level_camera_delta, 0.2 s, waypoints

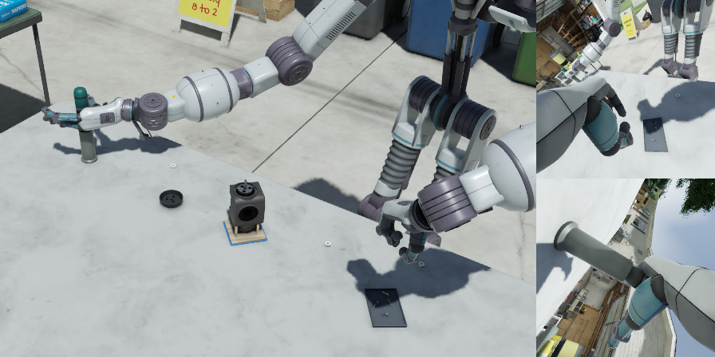R -523 964 1602, -82 0 58, -58 -6 -82, 119, tips 21 -14 152, 34 129 154, 9 130 154. L 319 913 991, -1 100 0, 42 0 -91, 4, tips 24 -41 134, 26 -76 135, 8 -54 93. Base. Camera 1112, 3 60 80, 100 -5 0

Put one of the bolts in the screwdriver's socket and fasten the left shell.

R500500500t500500500i499500500 L500533501500519499499t500500500i500500500m500500500 B500500500
